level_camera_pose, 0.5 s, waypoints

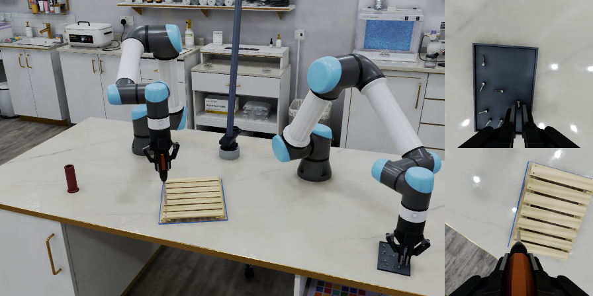R -229 703 1423, 1 100 -2, 95 0 31, 31. L 550 872 1094, -1 100 0, 96 1 -29, 8. Camera 905, -1 41 91, 100 2 0
R443676606501600498595500531031 L638718523499600500596501471008

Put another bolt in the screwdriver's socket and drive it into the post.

R443678606501600498595500531021 L637719524499600500596501471009
